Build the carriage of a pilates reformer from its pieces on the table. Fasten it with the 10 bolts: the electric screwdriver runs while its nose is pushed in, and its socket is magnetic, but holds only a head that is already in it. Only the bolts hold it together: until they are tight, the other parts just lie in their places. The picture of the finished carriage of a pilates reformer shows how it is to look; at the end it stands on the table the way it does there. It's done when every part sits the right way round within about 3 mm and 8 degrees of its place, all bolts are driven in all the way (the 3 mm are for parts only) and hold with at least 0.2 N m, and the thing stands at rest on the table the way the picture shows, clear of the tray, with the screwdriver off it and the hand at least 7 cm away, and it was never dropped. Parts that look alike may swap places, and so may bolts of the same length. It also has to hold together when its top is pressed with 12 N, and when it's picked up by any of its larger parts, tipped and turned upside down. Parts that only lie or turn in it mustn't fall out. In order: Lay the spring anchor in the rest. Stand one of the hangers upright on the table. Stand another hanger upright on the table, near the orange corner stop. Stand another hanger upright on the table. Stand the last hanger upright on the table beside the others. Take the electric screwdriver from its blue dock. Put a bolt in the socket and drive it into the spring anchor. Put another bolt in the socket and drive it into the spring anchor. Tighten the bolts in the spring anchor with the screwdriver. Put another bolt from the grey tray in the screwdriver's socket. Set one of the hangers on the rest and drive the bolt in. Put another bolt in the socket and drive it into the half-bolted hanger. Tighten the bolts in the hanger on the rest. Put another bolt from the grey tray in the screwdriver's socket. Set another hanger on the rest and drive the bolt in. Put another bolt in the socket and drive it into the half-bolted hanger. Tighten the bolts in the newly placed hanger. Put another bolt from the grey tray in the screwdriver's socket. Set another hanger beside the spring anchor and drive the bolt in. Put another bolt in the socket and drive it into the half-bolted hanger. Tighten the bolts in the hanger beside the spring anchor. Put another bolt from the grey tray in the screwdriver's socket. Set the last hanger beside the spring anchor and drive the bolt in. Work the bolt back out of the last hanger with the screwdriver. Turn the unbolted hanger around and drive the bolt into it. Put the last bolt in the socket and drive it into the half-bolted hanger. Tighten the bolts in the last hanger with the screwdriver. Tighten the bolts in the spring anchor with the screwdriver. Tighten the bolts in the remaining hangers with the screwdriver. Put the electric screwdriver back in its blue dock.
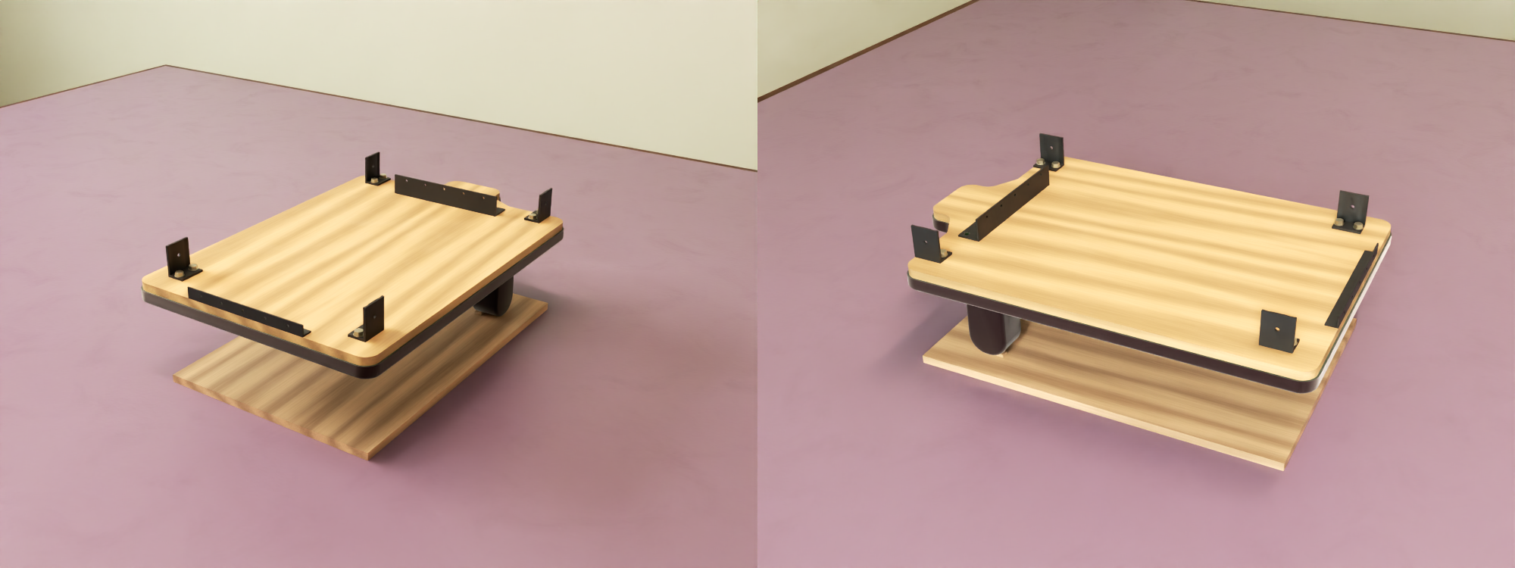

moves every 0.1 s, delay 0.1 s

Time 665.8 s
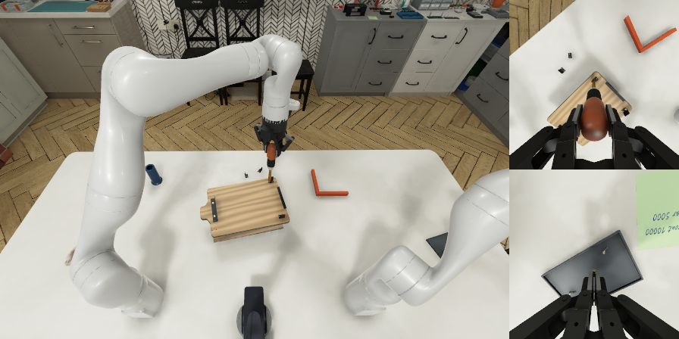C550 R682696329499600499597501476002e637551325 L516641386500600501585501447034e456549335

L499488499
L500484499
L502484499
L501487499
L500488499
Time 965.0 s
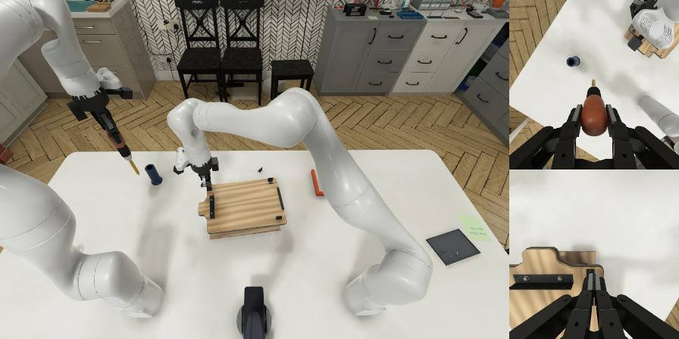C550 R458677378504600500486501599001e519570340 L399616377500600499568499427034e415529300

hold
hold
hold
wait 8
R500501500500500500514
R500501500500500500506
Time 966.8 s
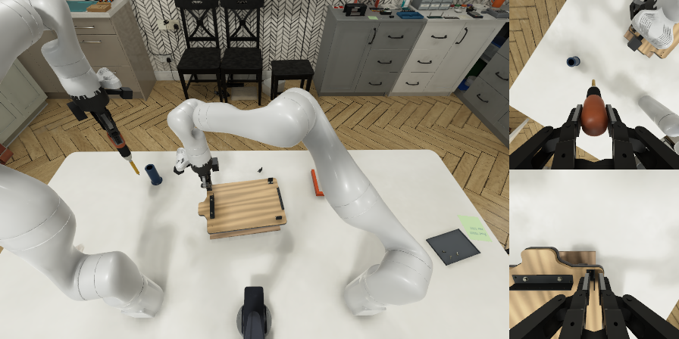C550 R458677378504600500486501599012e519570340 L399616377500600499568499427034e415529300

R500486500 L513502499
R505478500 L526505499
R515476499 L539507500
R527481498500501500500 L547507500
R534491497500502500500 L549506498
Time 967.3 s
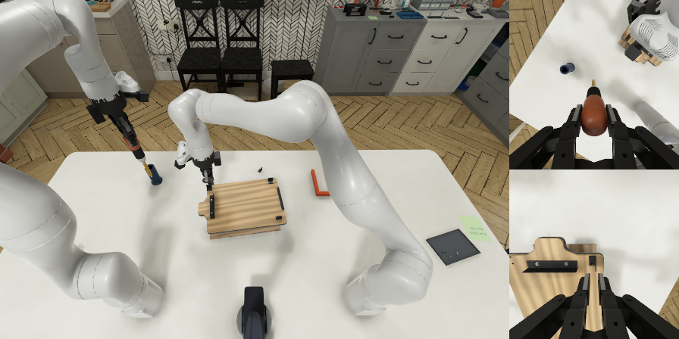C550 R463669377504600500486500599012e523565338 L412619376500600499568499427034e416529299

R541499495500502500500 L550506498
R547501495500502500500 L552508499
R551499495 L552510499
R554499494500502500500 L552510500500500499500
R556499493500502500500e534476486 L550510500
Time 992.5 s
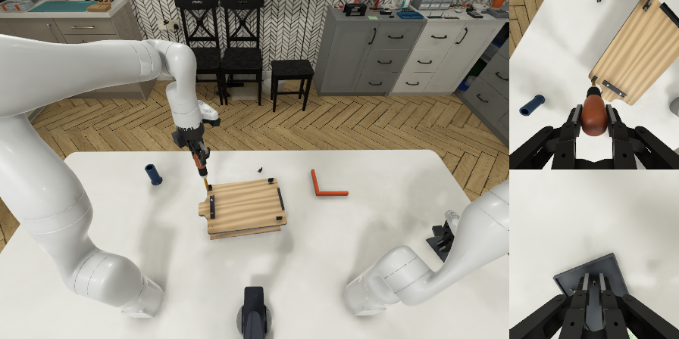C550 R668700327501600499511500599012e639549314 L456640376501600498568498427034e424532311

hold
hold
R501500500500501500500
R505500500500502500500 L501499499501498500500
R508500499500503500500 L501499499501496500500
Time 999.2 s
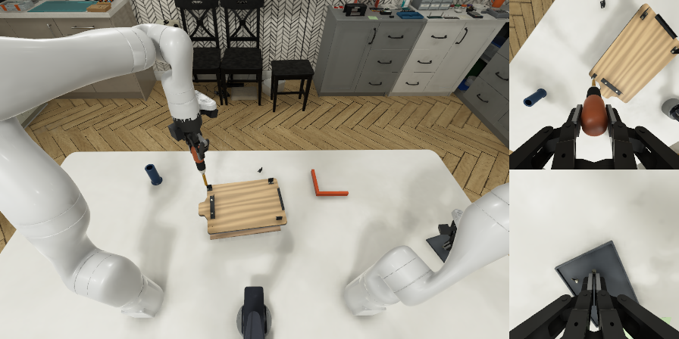C550 R672697326501600499516500599002e639548313 L456632376500600499573499431034e423531307

R500498500
hold
hold
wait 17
R500497500 L500497500
R500490500 L501489499
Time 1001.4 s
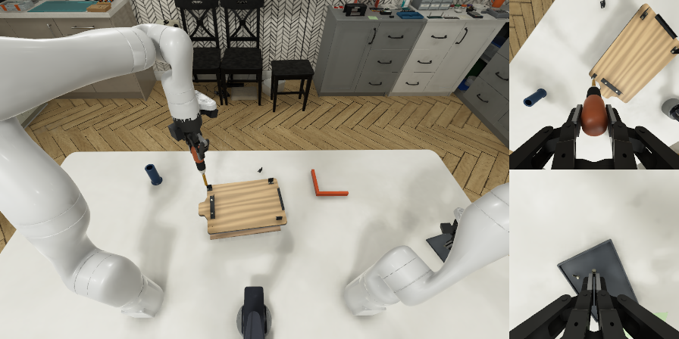C550 R672696326501600499516501599002e638547312 L456632376500600499573499431034e423531307

R496483501499500502500 L507483498500498500500
R482481504499498506500 L522482494500494500500
R467484507498496510500 L534487491500492500500
R456487509497494513500 L535490490500492500500
R449490511497493515500 L531492491500492500500
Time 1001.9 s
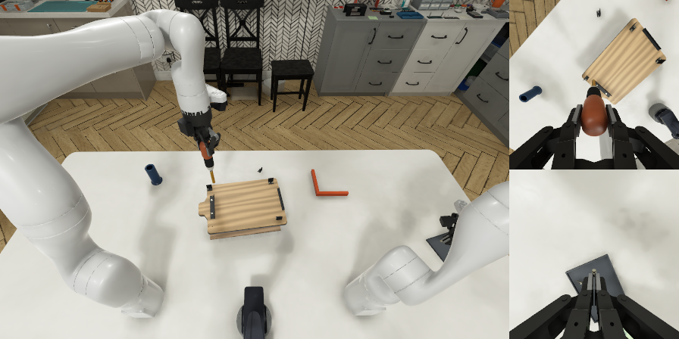C550 R663687328491600497512504599002e632543310 L466625373501600499578499438034e425531307

R446492512497493516500e496501510 L531493490500492500500
R446493512496493517500 L533494489500492500500
R446493513496492517500 L534493490500492500500
R447492513497492516500 L536492490500491500500
R447492511497493516500 L541491488500490500500
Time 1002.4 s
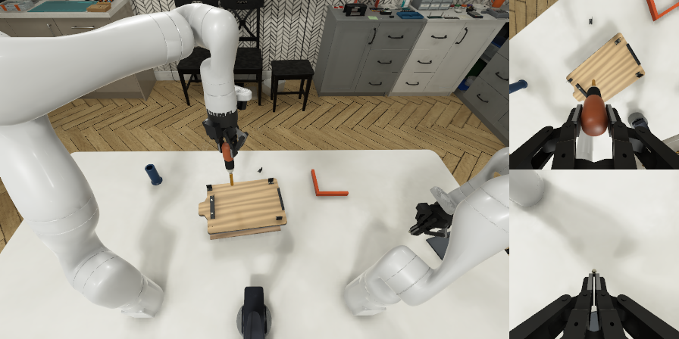C550 R635683334465593488496511599002e630543315 L483621367500600499587499451034e430532309

R448492511497493517500 L546491486500489500500
R448491511497493517500 L549491486500488500500
R448490512497493517500 L550491486500488500500
R447491512496493517500e507514524 L549491486500488500500
R446492513497493517500 L549490486500489499500
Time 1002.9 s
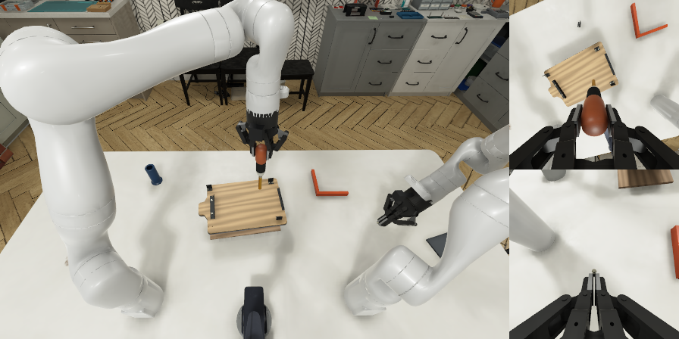C550 R607678340442578477480513597002e632548323 L508616360500600499596500471034e443535315

R447492513497493516500 L549490486500489499500
R448492513497493516500 L548491485500488500500
R449492513497493516500 L545494486500489500500
R449492512497494517500 L537500489500491500500
R449492511497494516500e503527534 L521508495500495499500
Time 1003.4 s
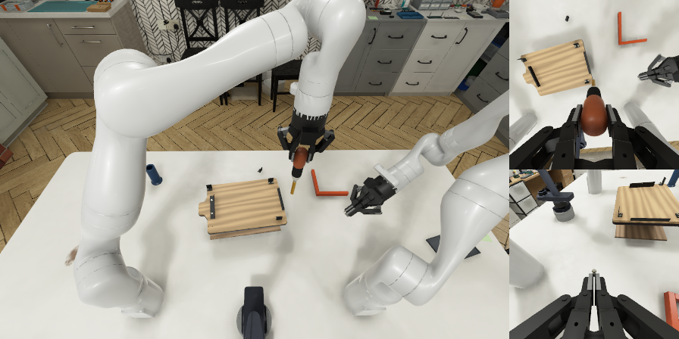C550 R580673347426557464463511592002e635557337 L533612352500600500600500491034e462544318

R448492510497493516500 L508513499500498499500
R448491511497493516500 L501508501
R449491511497494516500
R451492510497494515500
R457492509497495513500e490531531
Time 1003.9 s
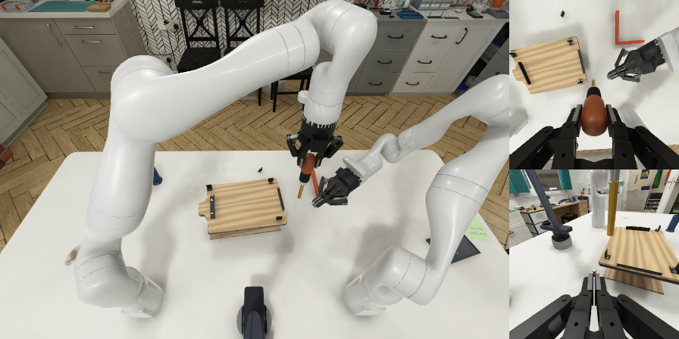C550 R552669353419532451449504586002e635573356 L537616351501600500600499494034e466546319

R471490508498497509500
R485490505500499505500
R495494502
hold
hold
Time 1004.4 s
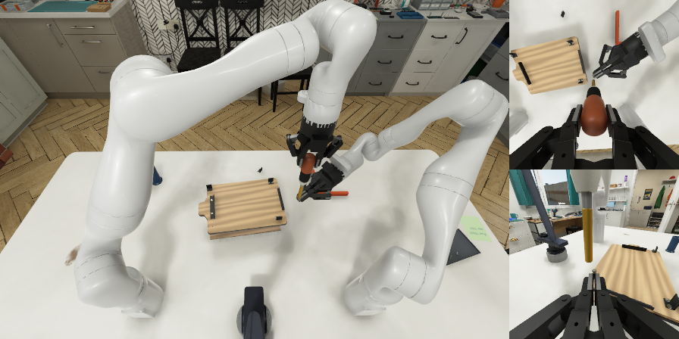C550 R541665356418522447445499584002e631581364 L537616351501600499600499494034e466546319

hold
hold
R500500500
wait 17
L501502503
L502504506
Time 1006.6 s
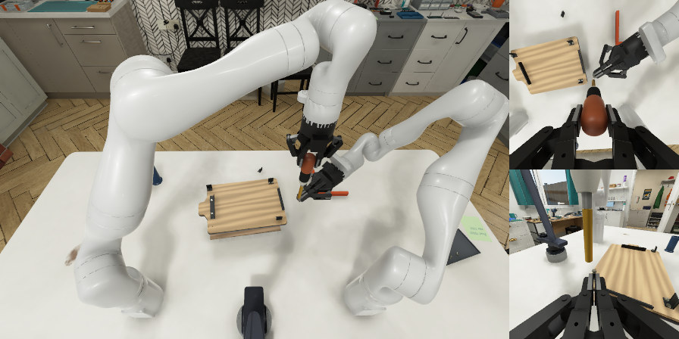C550 R541665356418522447446499584002e631581364 L537616351501600499600499494034e466546319

L502506507
L501505505500498500500
L500503502500490500500
L499502500500482500500
L500500499501478500500
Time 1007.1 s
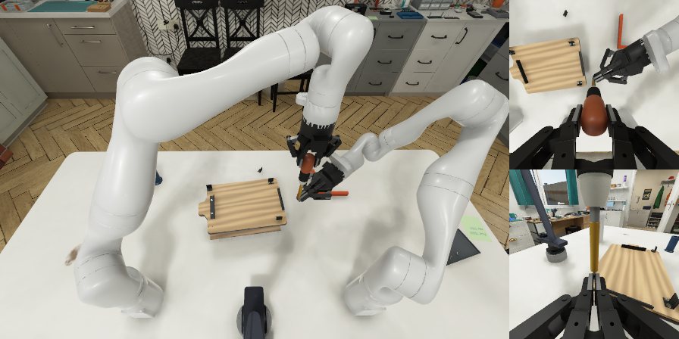C550 R541665356418522447446499584002e631581364 L537619354500600499600500505034e467547320

L501499499500477500500
L501500500500477500500
L501500501500477500500
L500500501500477500500
L499500501500477500500
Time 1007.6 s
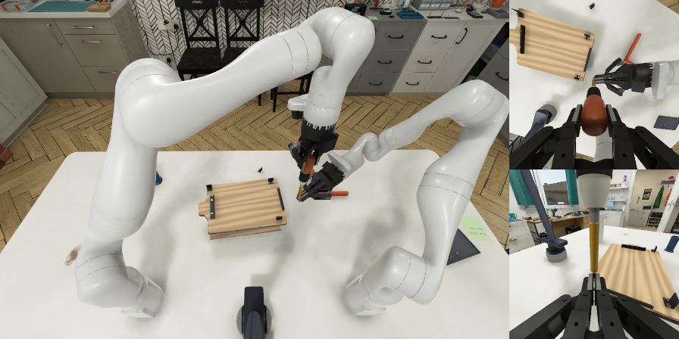C550 R541665356418522447446499584002e631581364 L538619353500600500589500546034e468546317

R500499500 L499500500500477500500
L500500499501477500500
L500500499500477500500
L500500500500477500500
L501501500500477500500
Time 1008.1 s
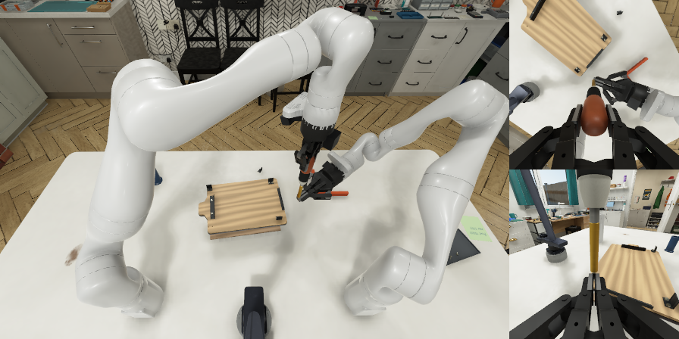C550 R541665356418522447446499584002e631581364 L538619353501600500561499579034e469546315

L501500500500477501500
L500499501500477500500
L500499500500477500500
L500499500500477500500
L500499500500479500500
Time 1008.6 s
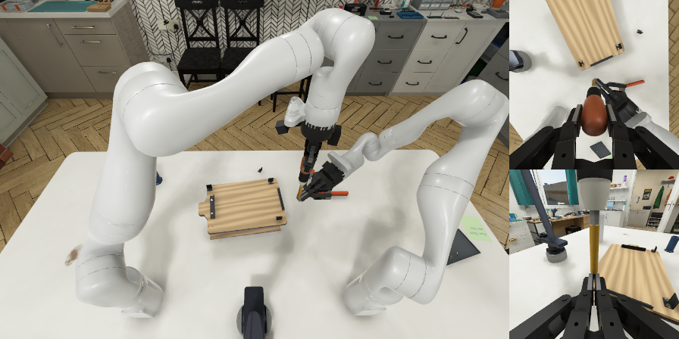C550 R541665356418522447446499584002e631581364 L538619353500600500522500598034e470546313

L499500500500491500500
L499499500500504500500
hold
hold
L500500500
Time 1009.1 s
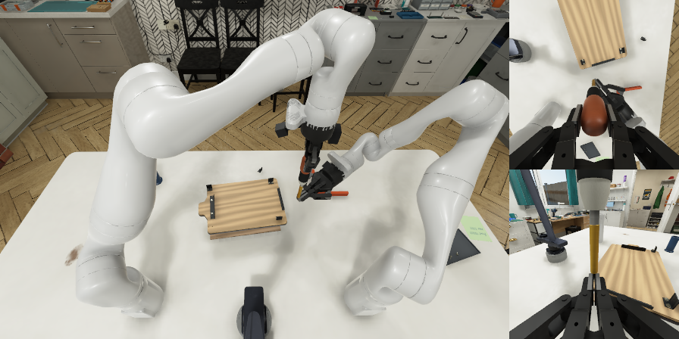C550 R541665356418522447446499584002e631581364 L538620353500600500514500599034e471546312

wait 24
R500500500499500500506
hold
hold
hold
R503500502 L499495500
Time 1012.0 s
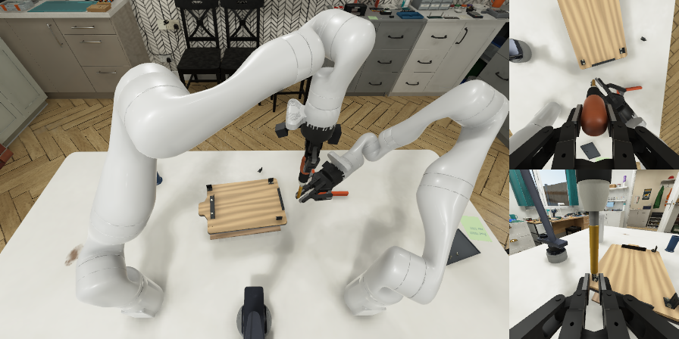C550 R541665356418522447446500584012e631581364 L538620353500600500514500599034e471546312

R509499506 L497489500
R519499507500502499500 L488486503
R532500502497507495500 L472493508
R541503496495512490500 L457502513
R546508489493517486500e516470463 L450507514500500500500
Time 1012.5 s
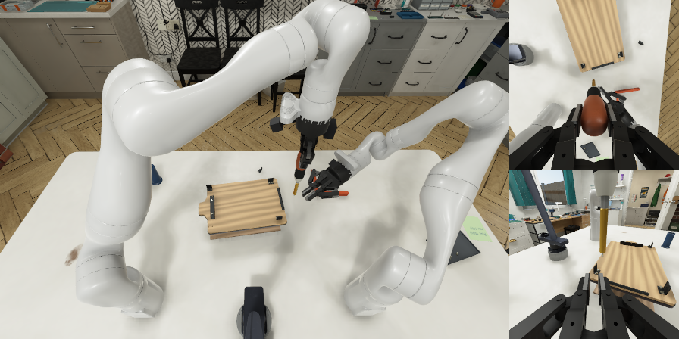C550 R549665358417524450449503586012e635579360 L532616354500600500514500599034e466544312

R548511485492519484500 L449506514
R550510484491520483500 L448506514
R550509485491519483500 L447506515
R551510485492519483500 L447506514
R551511485492519483500 L446506513
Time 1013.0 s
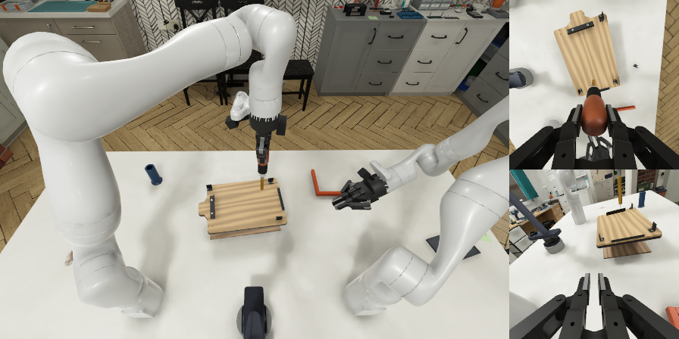C550 R575670351413543475486526595012e642563339 L505621362501600500514500599034e448535308

R550511485491520483500 L446506514
R550511484491520483500e489478473 L447506515
R551510484492519483500 L448506514
R552510484492519483500 L449506513
R552511485491519483500 L452508513
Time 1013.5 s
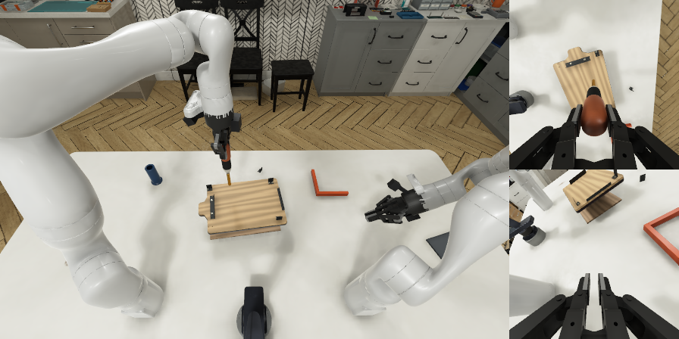C550 R602675342424565497530538587012e639551322 L477624369500600500514500599034e435531304

R551511485491519483500 L461512512
R550511484491519483500 L478516508
R551510484491519483500 L494515502
R551510485491520483500 L500509500
R552509486492520482500
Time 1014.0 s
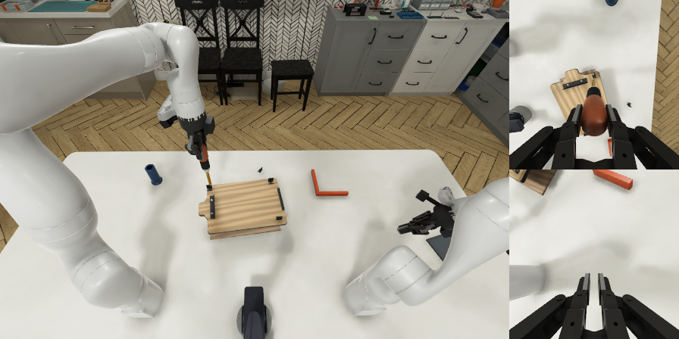C550 R630681333449585508569536562012e633545314 L460631374500600500514500599034e431531304

R552510485492519482500
R552510484491519483500e491498507
R551511483491519483500
R550512484491519483500
R547513485492518484500
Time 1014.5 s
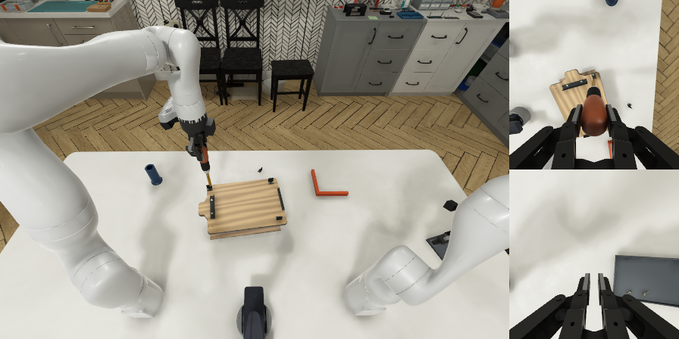C550 R655685325477597507593520531012e629543315 L461632374500600501514499599034e431531304

R539515489493514487500
R522518495496508492500
R507517501
hold
hold
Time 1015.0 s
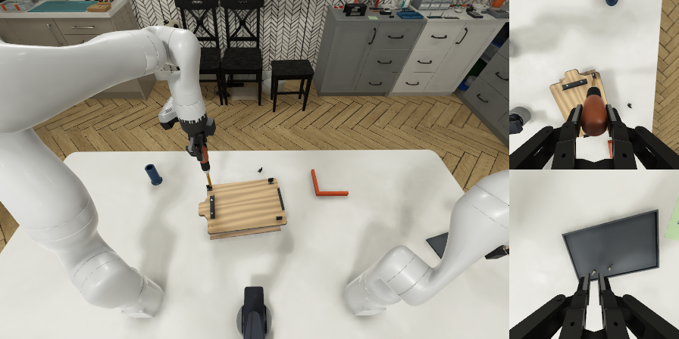C550 R673694319498600500600502505012e633547321 L461632374500600500514499599034e431531304

R499501501
hold
hold
hold
hold
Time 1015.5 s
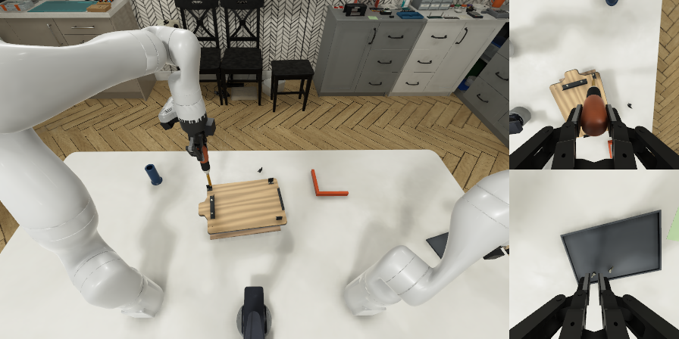C550 R673695319499600500600501506012e633548321 L461632374500600500514500599034e431531304

hold
hold
hold
hold
hold
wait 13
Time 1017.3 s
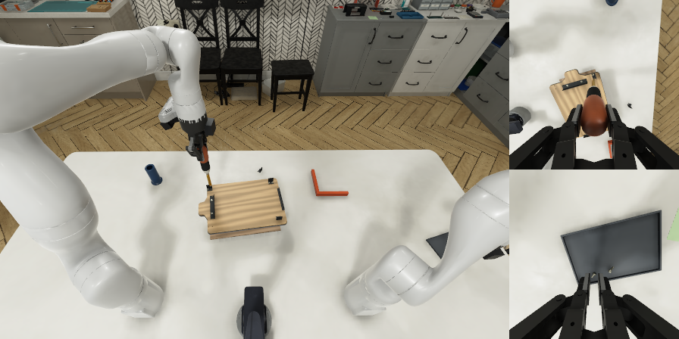C550 R673695319499600500600501506012e633548321 L461632374500600500514500599034e431531304

hold
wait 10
L500500500
R500505500 L500504500
R499511500 L500509500
R499511499 L500510500
